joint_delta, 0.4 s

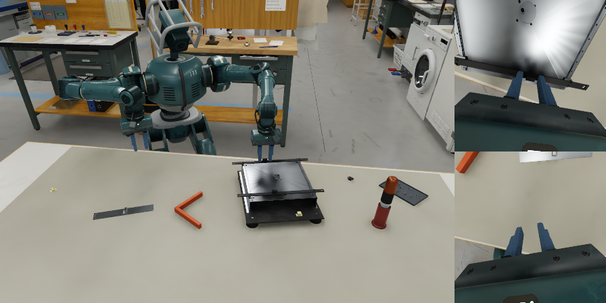R joints 118 52 -107 101 -72 93 47, 451 -258 176, 0 0 -100, 0 -100 0, 30. L joints 106 19 -119 52 -64 82 9, 613 197 105, 0 1 -100, -30 -95 -1, 30. Torso joints 258. Base. Camera 1577 -337 822, -79 31 -53, 37 93 -2

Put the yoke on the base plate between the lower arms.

L525493511483508537493500 B500500500
